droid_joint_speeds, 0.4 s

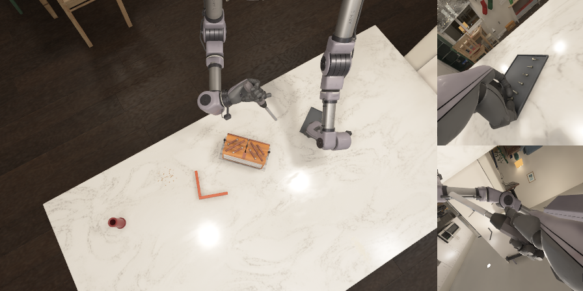R joints -6 0 90 -68 95 -22, 372 -43 419, 55 70 46, -79 61 2, 0, tips 64 97 78, 20 32 76, 5 29 63, -10 28 59, -27 40 71. L joints 26 0 33 17 -92 -155, 361 244 0, 0 0 -100, 87 50 0, 1, tips 16 -35 108, 22 -58 109, 5 -44 74, -11 -40 66, -27 -38 59. Torso joints 630. Base. Camera 820 -215 1358, -29 0 -96, 2 100 0

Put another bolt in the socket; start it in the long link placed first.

[0.00, 0.00, 0.00, 0.00, 0.00, 0.00, 1.00, 0.000, 0.000, 0.000, 0.000, 0.000, 0.000, 0.000, 0.000, 0.000, 0.000, 0.000, 0.000, 0.000, 0.000, 0.000, -0.06, 0.00, 0.10, 0.00, -0.04, 0.01, 0.99, 0.000, 0.000, 0.000, 0.001, -0.003, 0.000, 0.000, 0.000, 0.000, 0.000, 0.000, 0.000, 0.000, 0.000, 0.000, 0.000, 0.000, 0.000, 0.000]
